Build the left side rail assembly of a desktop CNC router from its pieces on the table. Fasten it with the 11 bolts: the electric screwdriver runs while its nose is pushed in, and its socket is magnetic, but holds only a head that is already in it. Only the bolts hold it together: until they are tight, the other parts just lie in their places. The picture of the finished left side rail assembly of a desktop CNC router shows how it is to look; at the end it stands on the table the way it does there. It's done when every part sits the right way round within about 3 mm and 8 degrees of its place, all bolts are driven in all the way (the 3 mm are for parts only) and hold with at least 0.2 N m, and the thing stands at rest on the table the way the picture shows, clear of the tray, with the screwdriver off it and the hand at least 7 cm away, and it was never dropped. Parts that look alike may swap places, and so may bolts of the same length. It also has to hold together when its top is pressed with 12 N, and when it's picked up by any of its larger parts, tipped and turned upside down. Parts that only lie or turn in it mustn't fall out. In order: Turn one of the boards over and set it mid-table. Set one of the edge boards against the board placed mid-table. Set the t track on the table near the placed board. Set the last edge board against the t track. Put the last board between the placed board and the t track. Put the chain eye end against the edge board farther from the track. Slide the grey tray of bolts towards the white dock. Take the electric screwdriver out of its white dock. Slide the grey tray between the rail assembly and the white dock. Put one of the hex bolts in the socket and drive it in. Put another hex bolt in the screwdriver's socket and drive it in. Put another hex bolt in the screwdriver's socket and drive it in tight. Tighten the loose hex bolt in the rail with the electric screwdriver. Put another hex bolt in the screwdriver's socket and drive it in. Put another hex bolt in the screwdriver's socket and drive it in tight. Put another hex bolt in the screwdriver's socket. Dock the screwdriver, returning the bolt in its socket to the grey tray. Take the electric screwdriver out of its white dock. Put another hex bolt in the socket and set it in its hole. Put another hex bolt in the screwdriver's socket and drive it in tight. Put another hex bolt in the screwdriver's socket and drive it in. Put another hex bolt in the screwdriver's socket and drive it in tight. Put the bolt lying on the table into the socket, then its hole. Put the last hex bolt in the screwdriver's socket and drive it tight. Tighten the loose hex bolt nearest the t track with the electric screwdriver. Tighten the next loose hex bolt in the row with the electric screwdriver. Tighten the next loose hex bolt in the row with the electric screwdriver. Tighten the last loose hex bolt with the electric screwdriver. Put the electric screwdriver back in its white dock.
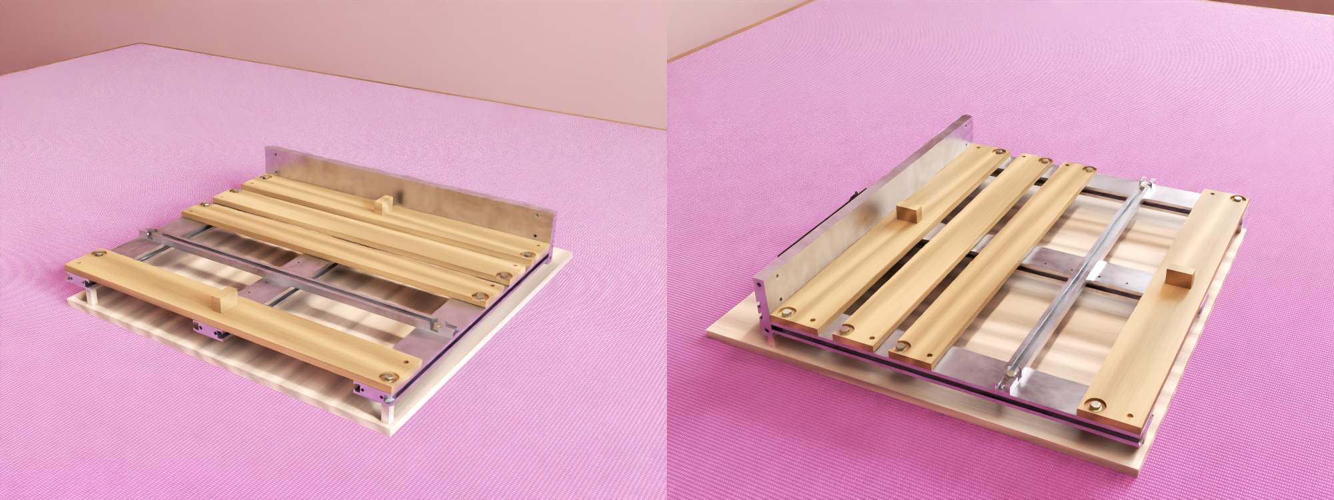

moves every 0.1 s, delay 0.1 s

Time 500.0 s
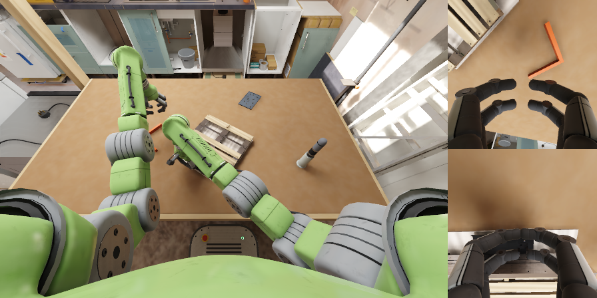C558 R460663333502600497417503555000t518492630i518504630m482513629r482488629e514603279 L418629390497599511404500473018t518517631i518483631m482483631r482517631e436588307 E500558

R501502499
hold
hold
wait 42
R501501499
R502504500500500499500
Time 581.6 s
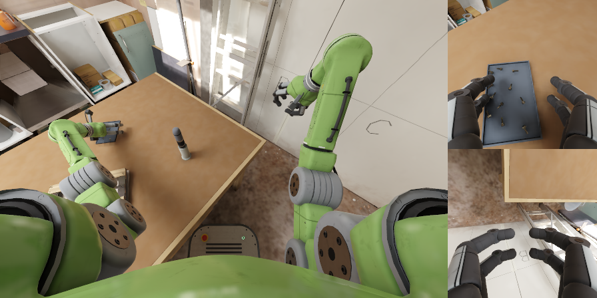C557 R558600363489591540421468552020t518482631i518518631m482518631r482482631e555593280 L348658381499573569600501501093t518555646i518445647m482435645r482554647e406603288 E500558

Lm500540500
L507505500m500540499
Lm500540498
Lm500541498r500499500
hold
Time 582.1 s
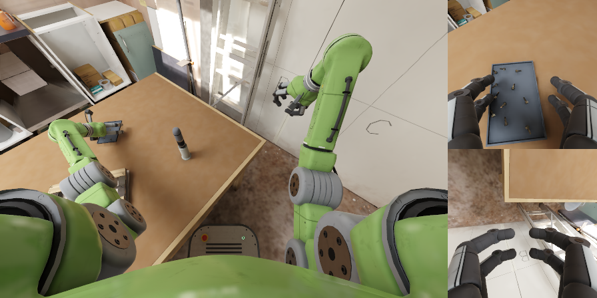C557 R558600363489591540421468552020t518482631i518518631m482518631r482482631e555593280 L348658381498573569600502501093t518555646i518445647m482441646r482556647e406603288 E500558

Lm500539497
Lm500538497
Lm500537497
hold
hold
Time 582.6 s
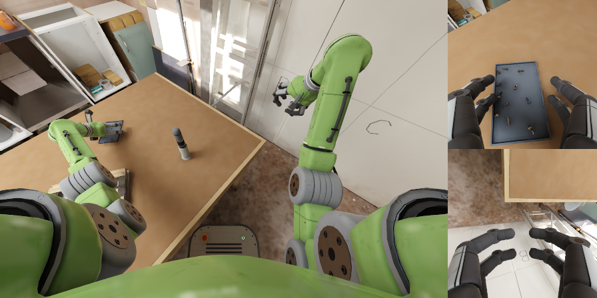C557 R558600363489591540421468552020t518482631i518518631m482518631r482482631e555593280 L348658381498573569600502501093t518555646i518445647m482447647r482555647e406603288 E500558

hold
L507506500m500532497
Lm500530497
Lm500529498
Lm500528498
Lm500527498
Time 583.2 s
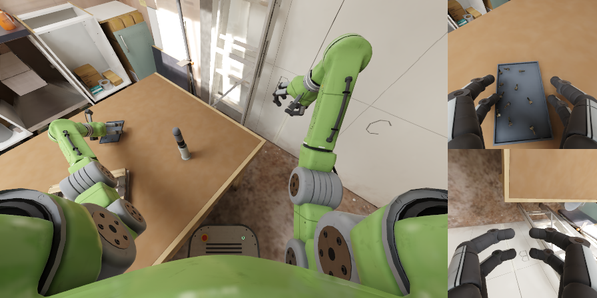C557 R558600363489591540421468552020t518482631i518518631m482518631r482482631e555593280 L348658381498573569600502501093t518555646i518445647m482450647r482555647e406603288 E500558

Lm500526498
Lm500525499
Lm500524499
Lm500523499
Lm500522499
Lm500521499
Lm500520500
Lm500519500
hold
Lm500518500
Lm500517500
hold
Lm500516500
Lm500515500
hold
Lm500514501
hold
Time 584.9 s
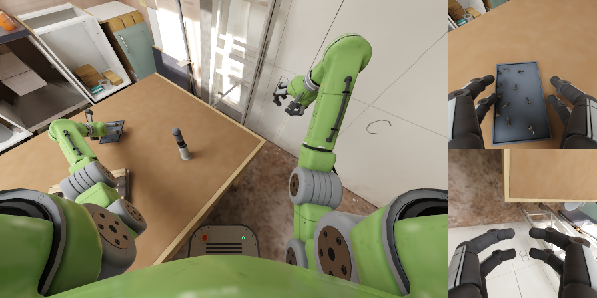C557 R558600363489591540421468552020t518482631i518518631m482518631r482482631e555593280 L348658381498573568600502501093t518554646i518445647m482448647r482555647e406603288 E500558

Lm500513501
hold
Lm500512501
hold
Lm500511501
hold
Lm500510501
hold
Lm500509501
hold
hold
Lm500508501
hold
hold
Lm500507501
hold
hold
Lm500506501
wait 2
Lt500503500i500497500m500503501r500502500
L503505499t500508500i500492500m500496501r500508500
L502505499t500509500i500491500m500493501r500509500
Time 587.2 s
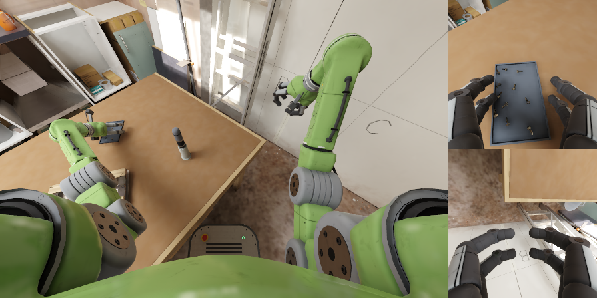C557 R558600363489591540421468552020t518482631i518518631m482518631r482482631e555593280 L348658381499573568600501500096t518556647i518444647m482446647r482556647e406603288 E500558

Lm500492501
Lm500492501
Lm500494500
Lm500498500
Lm500499499
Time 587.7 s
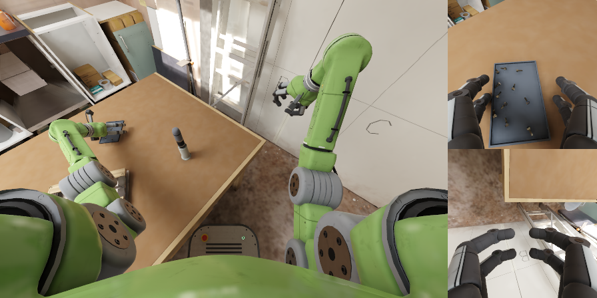C558 R558600363489591540421468552020t518482631i518518631m482518631r482482631e555593280 L349659381500573568600500500112t518564647i518436647m482436648r482564647e405603288 E500558

hold
L501501499m500500499
L501499499
L501493499
L501487499m500501500
L501479498
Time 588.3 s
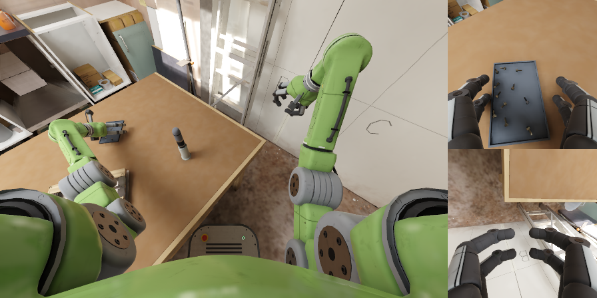C558 R558600363489591540421468552020t518482631i518518631m482518631r482482631e555593280 L349658380501573568600499500112t518564646i518436647m482435646r482564647e406602287 E500558

L502476498
L501480499
L501487500
L501493500
hold
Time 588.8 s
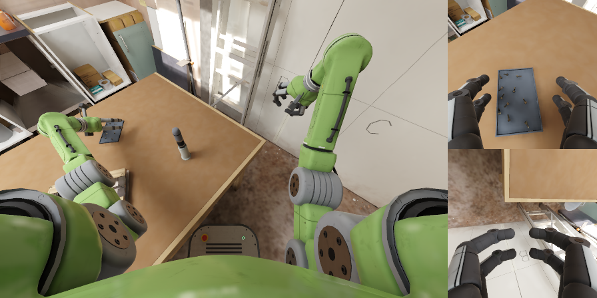C558 R558600363489591540421468552020t518482631i518518631m482518631r482482631e555593280 L349649380501573568600499500112t518564646i518436647m482436646r482564647e406599287 E500558

L501499499
hold
hold
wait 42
L503497499
L509494498
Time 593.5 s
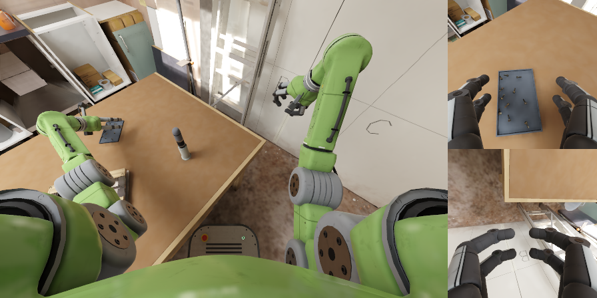C558 R558600363489591540421468552020t518482631i518518631m482518631r482482631e555593280 L349648380501573568600499500112t518564646i518436647m482436646r482564647e406599287 E500558

L518488499
L528481500
L536476500
L542472499
L545470500
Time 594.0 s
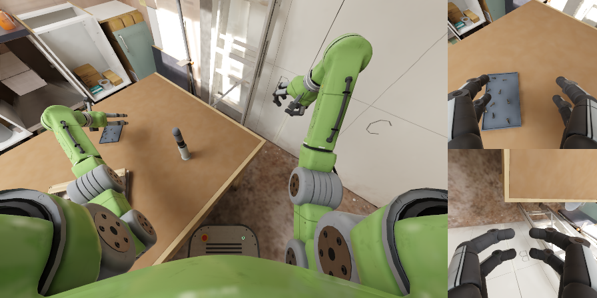C558 R558600363489591540421468552020t518482631i518518631m482518631r482482631e555593280 L363640380500573568600500500112t518564646i518436647m482436646r482564647e414601284 E500558

L547469500
L547469500
L544471499
L537476499
L526483499e509501499
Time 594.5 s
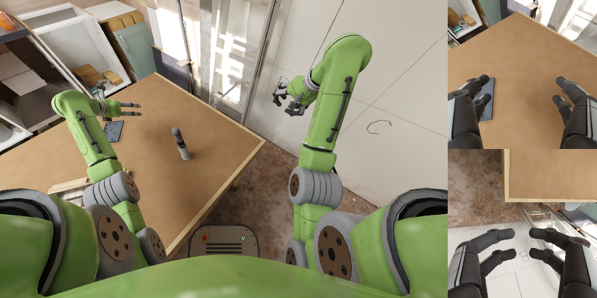C558 R558600363489591540421468552020t518482631i518518631m482518631r482482631e555593280 L386624380500573568600500500112t518564646i518436647m482436646r482564647e427600278 E500558

L516489500
L507495500
hold
hold
hold
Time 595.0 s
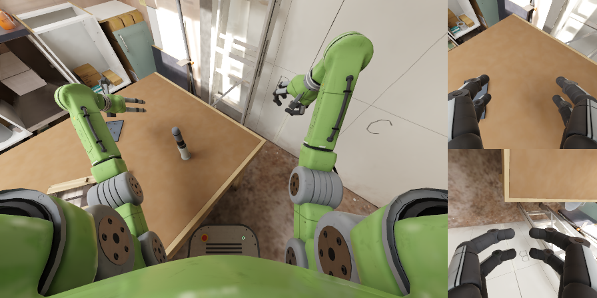C558 R558599363489591540421468552020t518482631i518518631m482518631r482482631e555593280 L392620380501573568600499500112t518564646i518436647m482436646r482564647e430599278 E500558

L501499499
hold
B500500502
B500499510
B501499524
B502498538
B502497551
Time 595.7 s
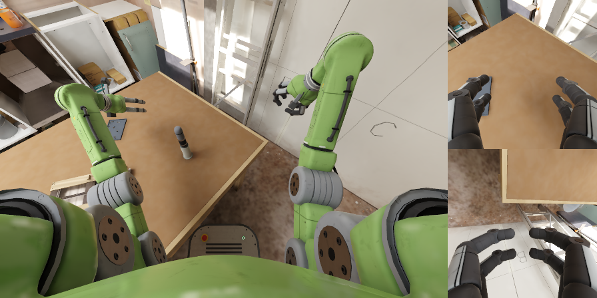C558 R557599363489591540421467552020t518482631i518518631m482518631r482482631e555593280 L392620380501573568600499500112t518564646i518436647m482436646r482564647e430599278 E500558

B502497561
B503497568
B503496572
B503496572
B502496568
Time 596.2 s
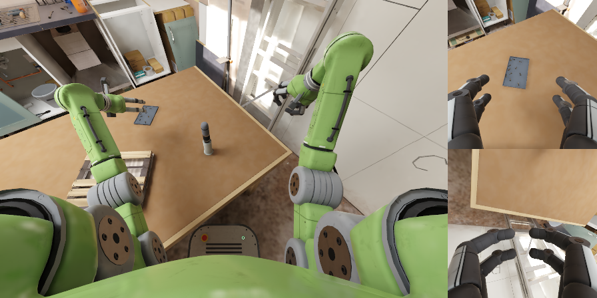C558 R558599363489591540421468552020t518482631i518518631m482518631r482482631e555593280 L392620380501573568600499500112t518564646i518436647m482436646r482564647e430599278 E500558

B502497561
B502497552
B502498540
B501499526
B500499511
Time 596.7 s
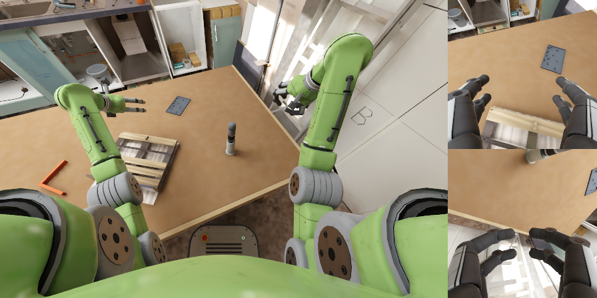C558 R558599363489591540421468552020t518482631i518518631m482518631r482482631e555593280 L392620380501573568600499500112t518564646i518436647m482436646r482564647e430599278 E500558

B500499509
B500499520
B500498536
L499500499 B500496550
B501495560
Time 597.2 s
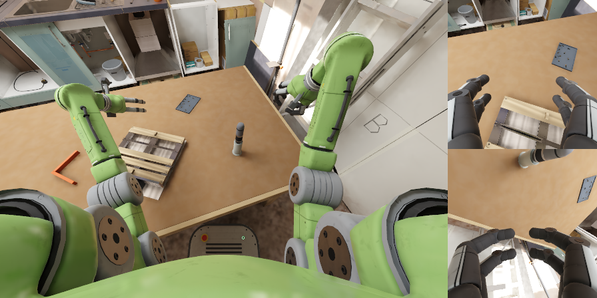C558 R557600363489591540421467552020t518482631i518518631m482518631r482482631e555593280 L392620380501573568600499500112t518564646i518436647m482436646r482564647e430599278 E500558

B501495567
B501495571
B501495572
B500496569
B500496562
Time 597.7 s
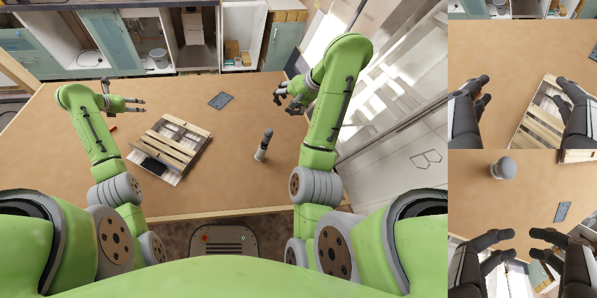C558 R558599363489591540421468552020t518482631i518518631m482518631r482482631e555593280 L392620380501573568600499500112t518564646i518436647m482436646r482564647e430599278 E500558

B500496551
B501497539
B500499524
B500499511
B500499510
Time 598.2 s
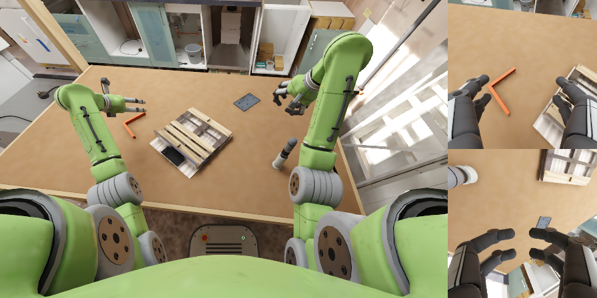C558 R558599363489591540421468552020t518482631i518518631m482518631r482482631e555593280 L392620380501573568600499500112t518564646i518436647m482436646r482564647e430599278 E500558

B500499521
B499498536
B498497549
B498496560
B498496568
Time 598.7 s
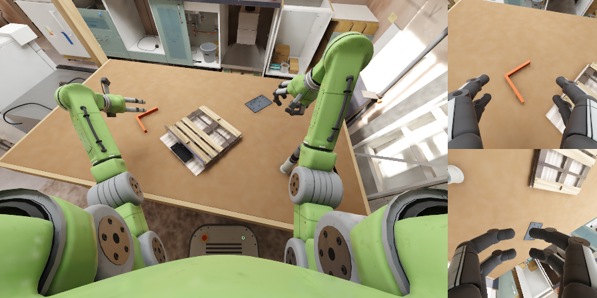C558 R558600363489591540421468552020t518482631i518518631m482518631r482482631e555593280 L392620380501573568600499500112t518564646i518436647m482436646r482564647e430599277 E500558

B499496572
B499496572
B498496569
B498496564
B499496556
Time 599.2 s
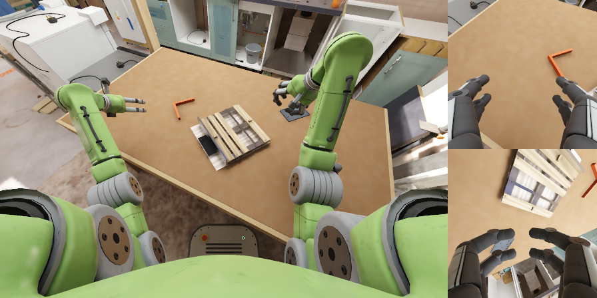C558 R558600363489591540421468552020t518482631i518518631m482518631r482482631e555593280 L392620380501573568600499500112t518564646i518436647m482436646r482564647e430599277 E500558

B499497545
B499498531
B499499516
B500500509
B499500515
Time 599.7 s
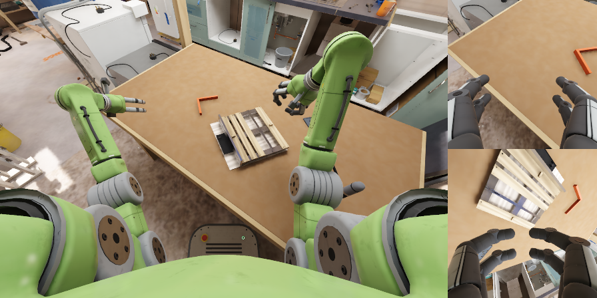C558 R558599363489591540421468552020t518482631i518518631m482518631r482482631e555593280 L392620380501573568600499500112t518564646i518436647m482436646r482564647e430599278 E500558

B498499529
B498498543
B497497555
B496497565
B496497570
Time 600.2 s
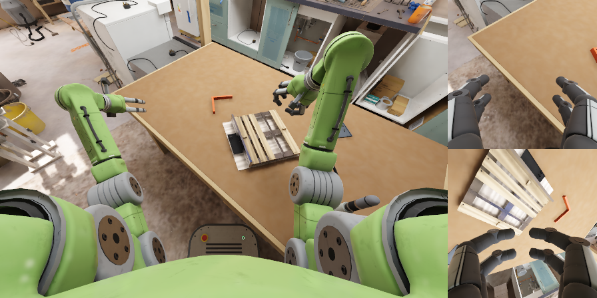C558 R558599363489591540421468552020t518482631i518518631m482518631r482482631e555593280 L392620380501573568600499500112t518564646i518436647m482436646r482564647e430599278 E500558

B497497572
B497497571
B497497565
B497498557
B497498546
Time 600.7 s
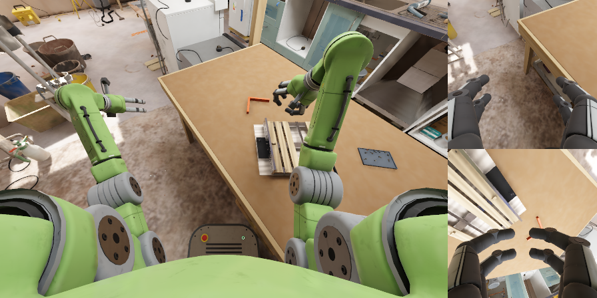C558 R558600363489591540421468552020t518482631i518518631m482518631r482482631e555593280 L392620380501573568600499500112t518564646i518436647m482436646r482564647e430599278 E500558

B498499533
B499499518
hold
hold
hold
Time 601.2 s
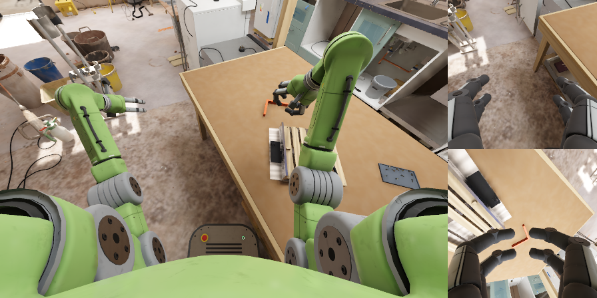C558 R558599363489591540421468552020t518482631i518518631m482518631r482482631e555593280 L392620380501573568600499500112t518564646i518436647m482436646r482564647e430599278 E500558

hold
hold
hold
hold
hold
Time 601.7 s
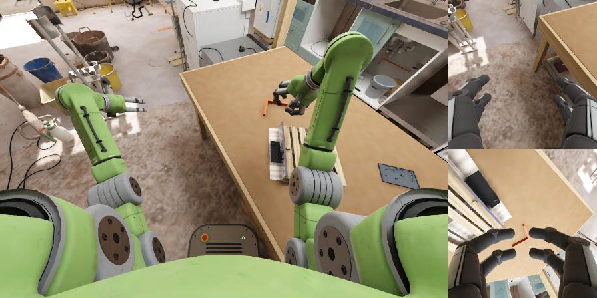C558 R558599363489591540421468552020t518482631i518518631m482518631r482482631e555593280 L392620380501573568600499500112t518564646i518436647m482436646r482564647e430599278 E500558

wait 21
R500500499 L500500499
R500504499 L500504499
R501512499 L501511499e500513501
R501520499 L501519499e500522501
R501525499e500527502 L501526499e500527501
R500527499 L500527500e500529501
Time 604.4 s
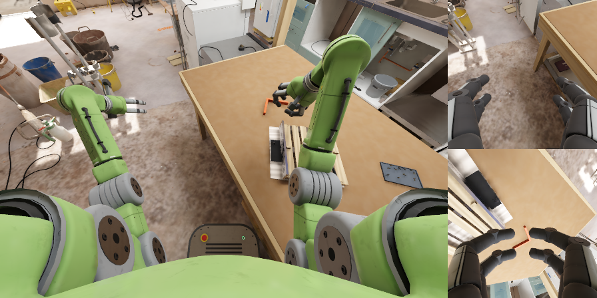C557 R558601363489591540421468552020t518482631i518518631m482518631r482482631e555594280 L392621380501573568600499500112t518564646i518436647m482436646r482564647e430600278 E500558

R500529499 L500528499e499530501
R500527499e500528501 L500526499e500528501
R501523499 L500522499e500524501
R501516499 L501516499
R500508499 L501508499
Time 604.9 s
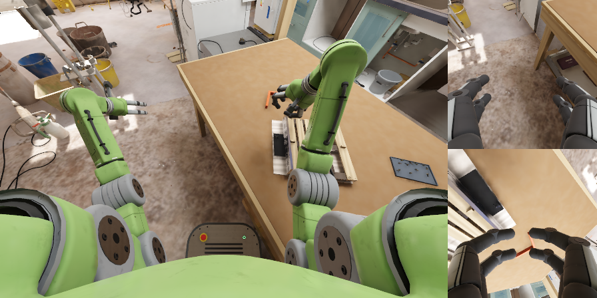C558 R558603363489591540421468552020t518482631i518518631m482518631r482482631e555596280 L392623380501573568600499500112t518564646i518436647m482436646r482564647e430602278 E500558

R500502498
hold
hold
L500500499
hold
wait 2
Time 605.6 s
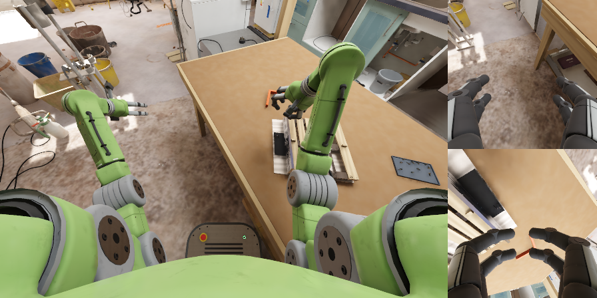C558 R558605363489591540421468552020t518482631i518518631m482518631r482482631e555598280 L392625380501573568600499500112t518564646i518436647m482436646r482564647e430603278 E500558

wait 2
R502500499t500497500i500503500m500502500r500497500
R507501498500503501500t500492500i500508500m500508500r500492500
R515503497500508502500t500488500i500513500m500512500r500487500e505507501
R527505494500514505500
R539506493500519507500
R547507492501523508500
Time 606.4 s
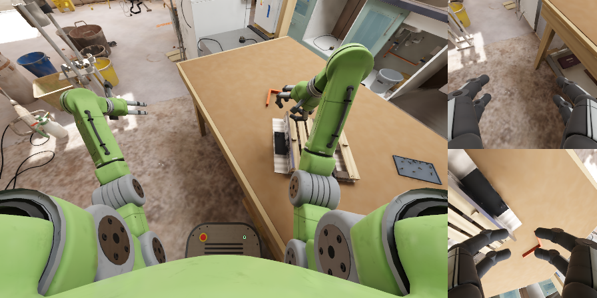C558 R564604362490591541429465561042t518471631i518529631m482528631r482471631e557598279 L392624380501573568600499500112t518564646i518436647m482436646r482564647e430602278 E500558

R551509491501525508500t500499500
R552509490501526509500e516509494
R552508490501526509500 Le501496500
R550508490501526509500
R549506489502526509500
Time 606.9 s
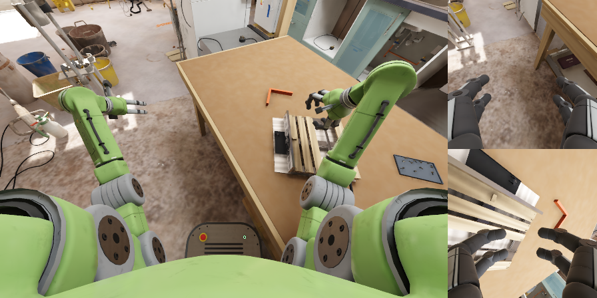C558 R591609357495589546470455584046t518469631i518531631m482530631r482469631e565601275 L392623380501573568600499500112t518564646i518436647m482436646r482564647e430602278 E500558

R548509488503525510500
R549509488503525510500
R550510489503525510500
R550509490504525511500
R551509491504525511500
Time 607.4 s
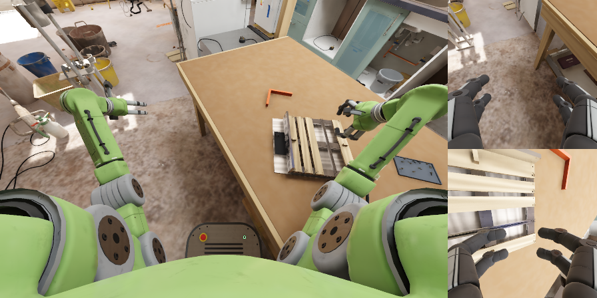C558 R618614351500586550521451585046t518469631i518531631m482530631r482469631e574603271 L392624380501573568600499500112t518564646i518436647m482436646r482564647e430602278 E500558

R551509491504524511500
R551509491505524511500
R551510491505524511500
R551510491505524512500
R551509491506524512500
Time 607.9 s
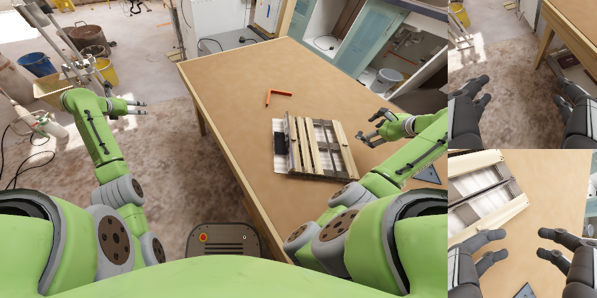C558 R646620347505583556566455561046t518469631i518531631m482530631r482469631e585601270 L392624380501573568600499500112t518564646i518436647m482436646r482564647e430602278 E500558

R551510490507524512500
R551511490507524512500
R552511490507523513500
R553511490507523513500
R551510490507523513500
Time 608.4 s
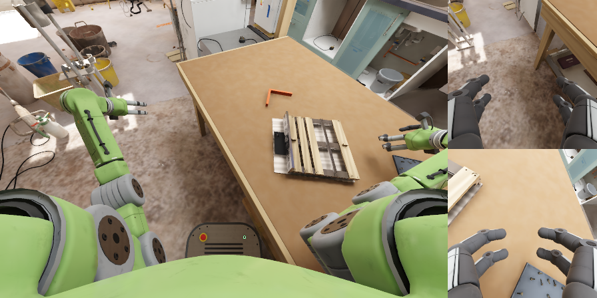C558 R674626342510578561594472521046t518469631i518531631m482530631r482469631e600597269 L392623380501573568600499500112t518564646i518436647m482436646r482564647e430602278 E500558

R548508491507522513500
R545507492508521512500e529486500
R541506493507519511500
R529505496505514508500
R518501497504509505500
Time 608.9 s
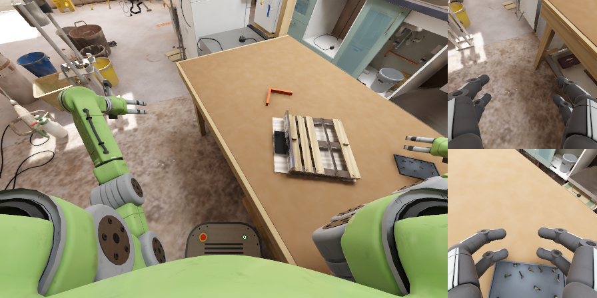C558 R699630337515573566598497481046t518469631i518531631m482530631r482469631e616586269 L392622380501573568600499500112t518564646i518436647m482436646r482564647e429601278 E500558

R507501499
hold
hold
hold
hold
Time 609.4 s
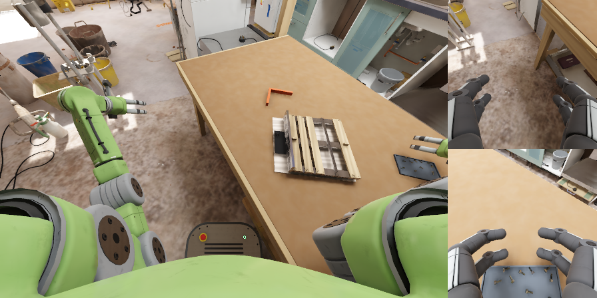C558 R705631336517572568596503473046t518469631i518531631m482530631r482469631e620583269 L392622380501573568600499500112t518564646i518436647m482436646r482564647e429601278 E500558

hold
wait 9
R499501499
R499504498
R498509498500501500500e498513500
R497514499 Le500500500
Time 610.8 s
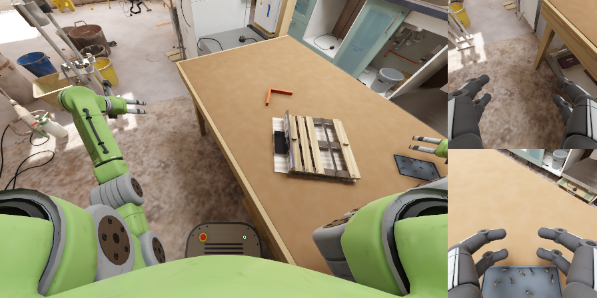C558 R704632336517572568596502473046t518469631i518531631m482530631r482469631e619583269 L392622380501573568600499500112t518564646i518436647m482436646r482564647e429601278 E500558

R497516500e499512501
R499513500
R499513499
R499506500
hold
